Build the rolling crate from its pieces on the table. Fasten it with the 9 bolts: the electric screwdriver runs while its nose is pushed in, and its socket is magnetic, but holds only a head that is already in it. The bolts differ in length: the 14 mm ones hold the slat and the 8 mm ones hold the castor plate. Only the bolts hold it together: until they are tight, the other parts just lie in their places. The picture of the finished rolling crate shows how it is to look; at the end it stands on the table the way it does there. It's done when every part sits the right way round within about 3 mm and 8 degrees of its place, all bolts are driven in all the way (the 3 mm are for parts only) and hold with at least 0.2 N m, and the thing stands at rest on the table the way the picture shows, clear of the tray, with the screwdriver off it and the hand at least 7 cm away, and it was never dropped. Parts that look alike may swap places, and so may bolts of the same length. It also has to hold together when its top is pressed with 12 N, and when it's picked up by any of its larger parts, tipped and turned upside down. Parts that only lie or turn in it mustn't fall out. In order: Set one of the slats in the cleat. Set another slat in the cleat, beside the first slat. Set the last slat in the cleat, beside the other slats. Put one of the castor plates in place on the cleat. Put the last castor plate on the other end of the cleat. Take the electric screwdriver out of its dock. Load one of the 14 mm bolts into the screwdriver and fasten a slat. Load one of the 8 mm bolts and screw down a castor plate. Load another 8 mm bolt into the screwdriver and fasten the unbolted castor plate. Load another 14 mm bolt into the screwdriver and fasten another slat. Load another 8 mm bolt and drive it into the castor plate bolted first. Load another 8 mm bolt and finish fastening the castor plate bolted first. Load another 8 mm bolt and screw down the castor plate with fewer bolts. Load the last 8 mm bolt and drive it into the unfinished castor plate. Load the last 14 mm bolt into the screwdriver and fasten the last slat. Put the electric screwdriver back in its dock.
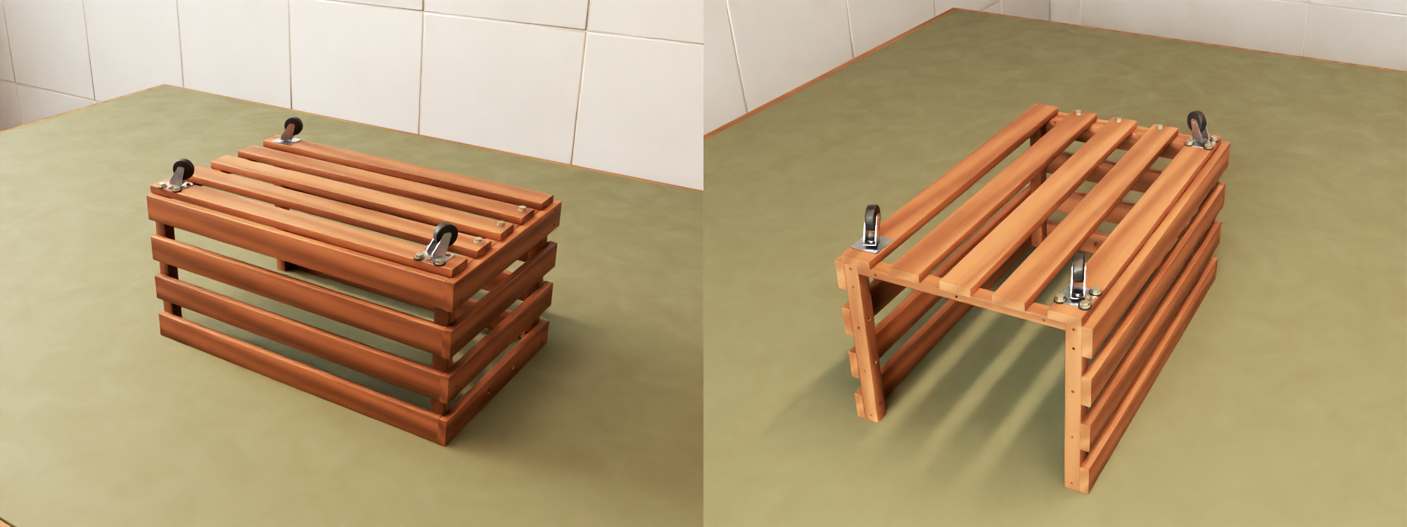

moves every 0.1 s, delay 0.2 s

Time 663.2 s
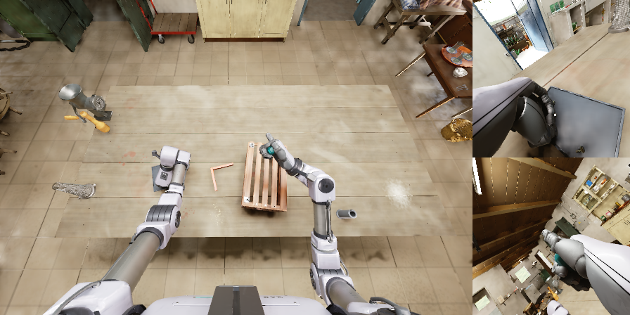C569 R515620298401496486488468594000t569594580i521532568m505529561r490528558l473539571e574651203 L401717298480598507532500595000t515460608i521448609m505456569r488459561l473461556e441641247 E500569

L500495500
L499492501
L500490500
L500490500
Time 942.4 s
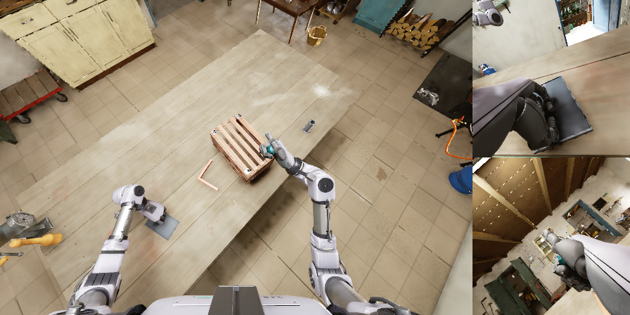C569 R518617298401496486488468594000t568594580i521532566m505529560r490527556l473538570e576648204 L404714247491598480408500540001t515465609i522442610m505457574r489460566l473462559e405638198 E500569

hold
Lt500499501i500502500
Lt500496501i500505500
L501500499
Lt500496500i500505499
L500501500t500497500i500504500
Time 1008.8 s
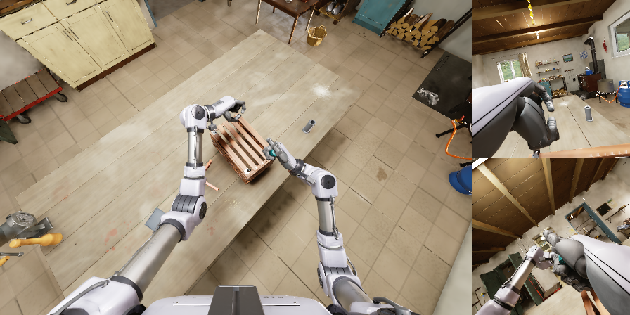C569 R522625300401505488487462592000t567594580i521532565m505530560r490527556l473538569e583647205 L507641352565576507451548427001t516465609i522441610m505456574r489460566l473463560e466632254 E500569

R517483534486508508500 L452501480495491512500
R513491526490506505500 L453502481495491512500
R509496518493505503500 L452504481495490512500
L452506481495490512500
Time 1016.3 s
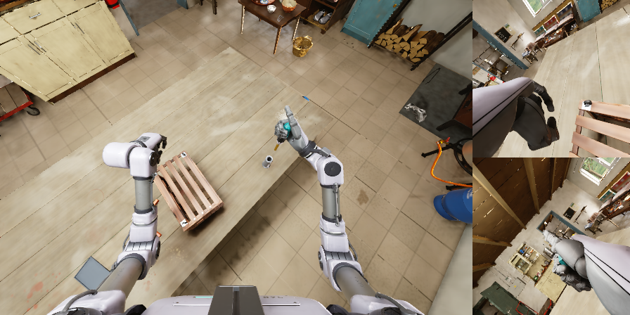C569 R528616322401489503504487599000t567594580i521532565m505530560r490527556l473538569e581648218 L419657319495600500491500400001t516465609i522441610m505456574r489460566l473463560e424648224 E500569

R500515501
R500525501
R500533501
R499539501
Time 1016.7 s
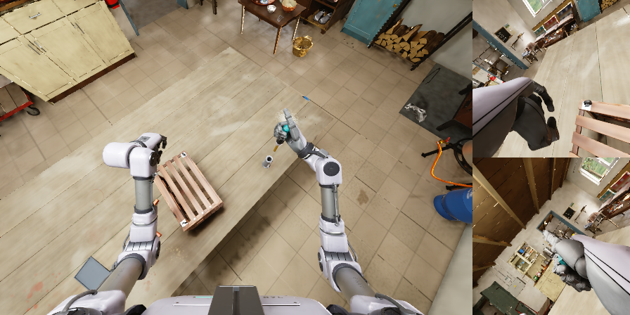C569 R528620323401489503504487599000t567594580i521532565m505530560r490527556l473538569e581648217 L419657319495600500491500400001t516465609i522441610m505456574r489460566l473463560e424648224 E500569

R499537500499500500500
R500532500
R501524500
R501515501
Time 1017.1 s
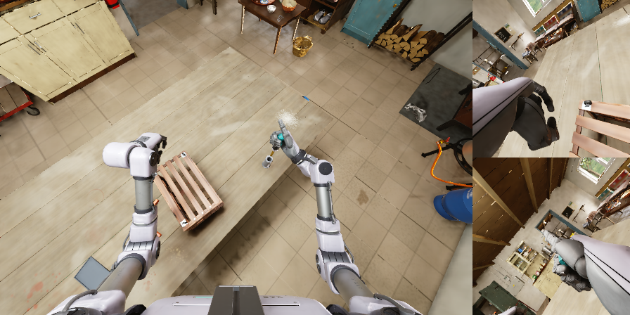C569 R528636323401488503504488599000t567594580i521532565m505530560r490527556l473538569e579649215 L419657319495600500491500400001t516465609i522441610m505456574r489460566l473463560e424648224 E500569

R500508501
R500503501
hold
hold
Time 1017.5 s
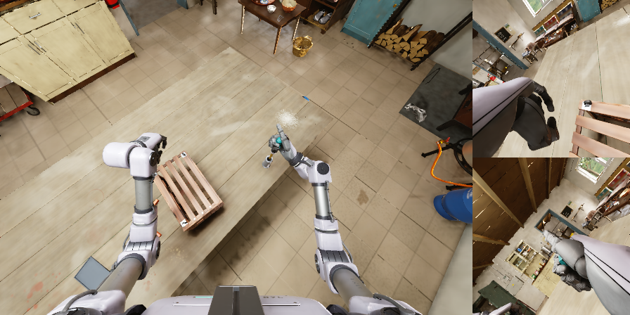C569 R528642323401488503504488599000t567594580i521532565m505530560r490527556l473538569e578649216 L419657319495600500491500400001t516465609i522441610m505456574r489460566l473463560e424648224 E500569

hold
R500500500
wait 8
R500502501
R500505501
R500512501
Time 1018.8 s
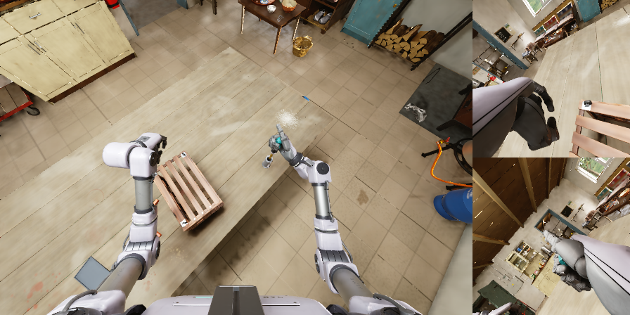C569 R528642323401488503504488599000t567594580i521532565m505530560r490527556l473538569e578649216 L419657319495600500491500400001t516465609i522441610m505456574r489460566l473463560e424648224 E500569

R500519501
R499527500
R498530500
R499530500
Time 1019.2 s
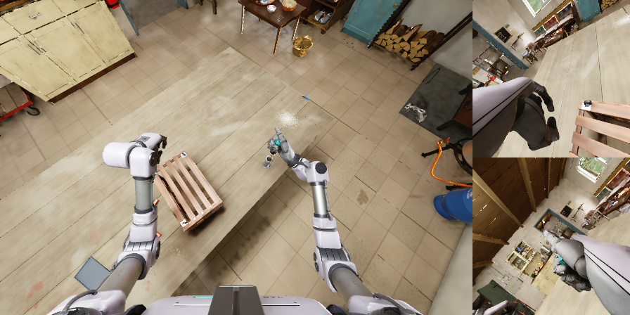C569 R528649323401488503504488599000t567594580i521532565m505530560r490527556l473538569e577649217 L419657319495600500491500400001t516465609i522441610m505456574r489460566l473463560e424648224 E500569

R500527501
R501521501
R501517501
R500512500
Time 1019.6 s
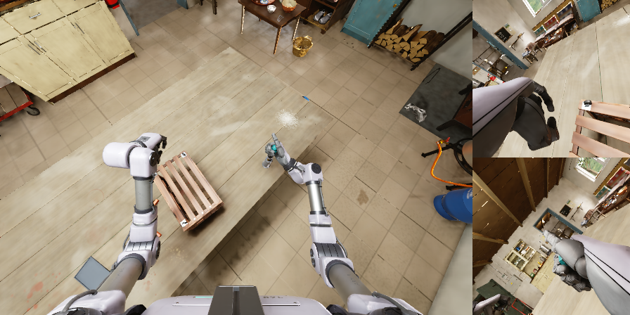C569 R527661323401488503504488599000t567594580i521532565m505530560r490527556l473538569e575649220 L419657319495600500491500400001t516465609i522441610m505456574r489460566l473463560e424648224 E500569

R500508500
R501505500
R501503500
hold
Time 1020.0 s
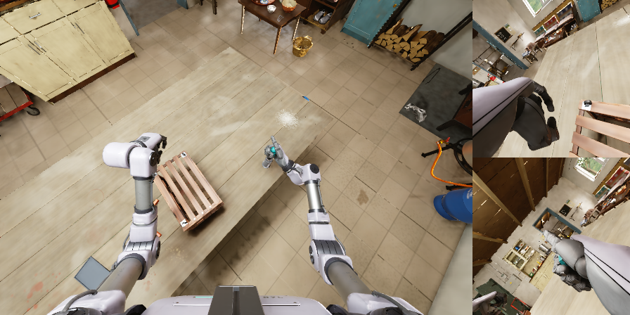C569 R528666323401488503504488599000t567594580i521532565m505530560r490527556l473538569e575649222 L419657319495600500491500400001t516465609i522441610m505456574r489460566l473463560e424648224 E500569

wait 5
R500500500500500500500t498501500m500502496r500502497
Ri500506512m500505515r500505515l499504505
Ri501524531m500522538r499521537l496519517
Rt497501500i503540536m500547546r497544544l495527520
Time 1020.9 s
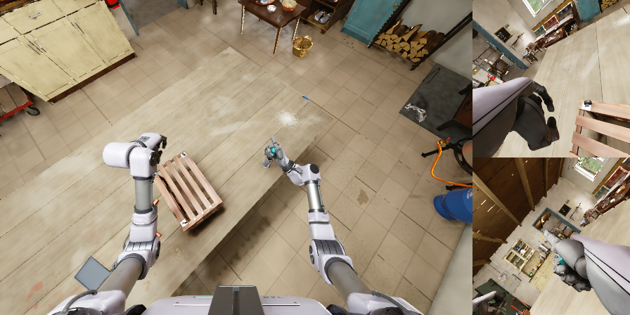C569 R528667323401488503504489599000t567594580i521532566m505529560r490527556l473538569e575649222 L419657319495600500491500400001t516465609i522441610m505456574r489460566l473463560e424648224 E500569

Ri504545526m500546533r497544531l495524514
Ri502526510m500531515r498529515l498512506
Ri501512502m500514505r499512505l499506502
Rm500507502r500506502
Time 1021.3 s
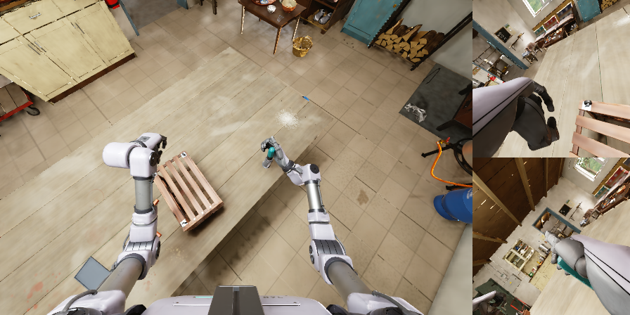C569 R528667323401488503504489599000t564596580i524575604m505574608r487570602l468564590e575649222 L419657319495600500491500400001t516465609i522441610m505456574r489460566l473463560e424648224 E500569

hold
hold
hold
hold
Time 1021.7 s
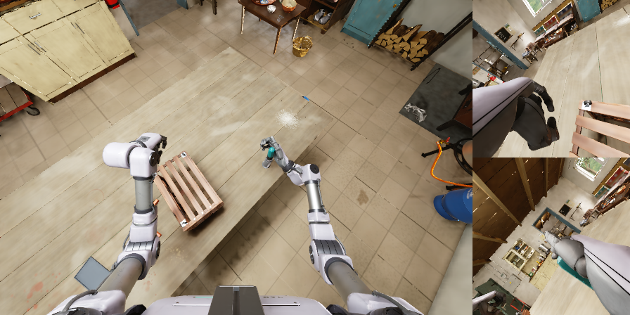C569 R528667323401488503504489599000t564595580i524580605m505584611r486578605l467568591e575649222 L419657319495600500491500400001t516465609i522441610m505456574r489460566l473463560e424648224 E500569

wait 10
R501500501 L499497501501500501500
R503500502 L497491504503501503500
R507501504 L494484508505502506500
R512501506 L491476513507502508500
R519502509 L490474515508503509500
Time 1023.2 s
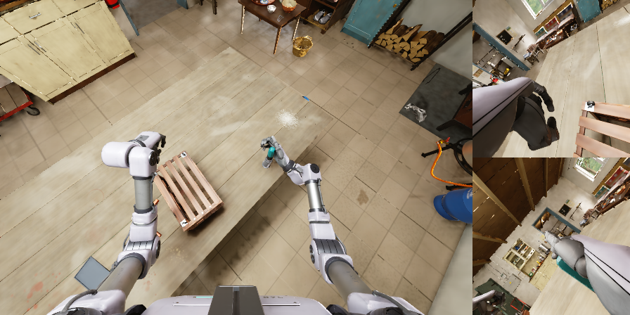C569 R529667324401488503504489599000t564595580i524580605m505584611r486578605l467568591e575649222 L418655320492600503490502401001t516465609i522441610m505456574r489460566l473463560e424647225 E500569

R525501512 L492478512507502508500
R528502513 L495486508505501506500
R529501514 L498494504
R524501512
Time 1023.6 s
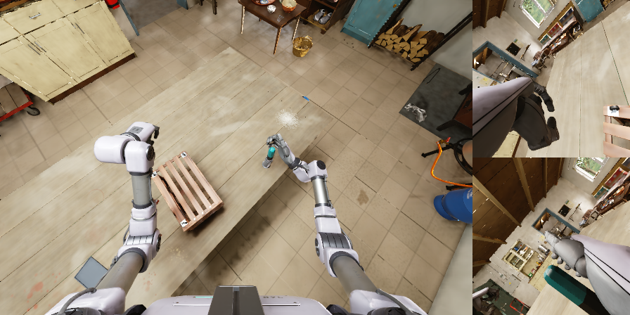C569 R537668328401488503504489599000t564595580i524580605m505584611r486578605l467568591e579646227 L414645325481597513486511402001t516465609i522441610m505456574r489460566l473463560e424646230 E500569

R517501508
R510500505
R504500502 L500500500
hold
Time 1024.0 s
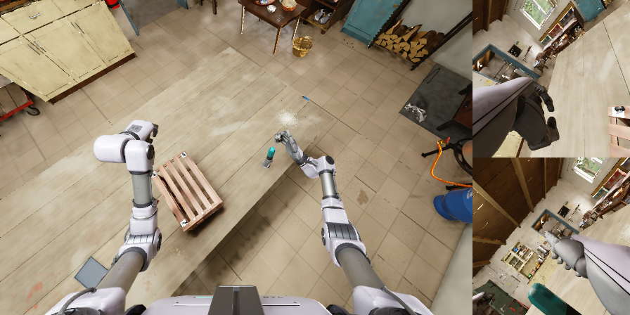C569 R547668332401488503504489599000t564595580i524580605m505584611r486578605l467568591e584642235 L413644326479597515485512402001t516465609i522441610m505456574r489460566l473463560e424646230 E500569

hold
hold
R500500500
hold
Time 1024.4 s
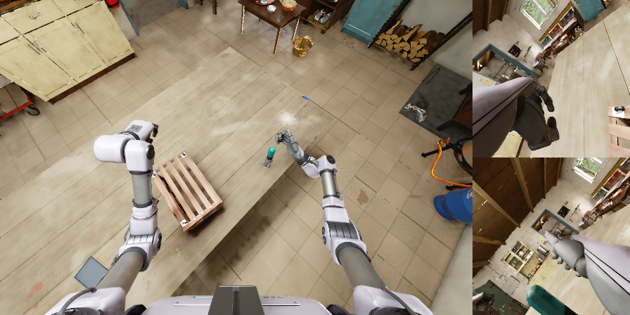C569 R547668332401488503504489599000t564595580i524580605m505584611r486578605l467568591e585642236 L413644326479597515485512402001t516465609i522441610m505456574r489460566l473463560e424646230 E500569

hold
hold
hold
hold
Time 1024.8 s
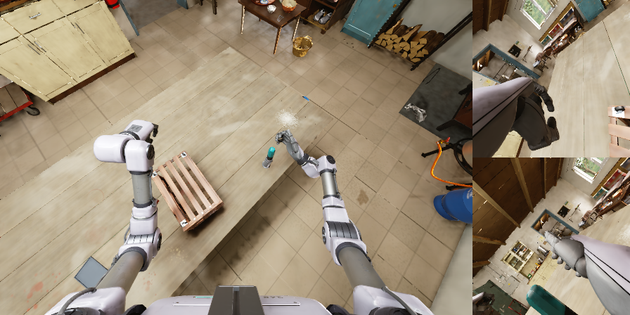C569 R547668332401488503504489599000t564595580i524580605m505584611r486578605l467568591e585642236 L413644326479597515485512402001t516465609i522441610m505456574r489460566l473463560e424646230 E500569

done
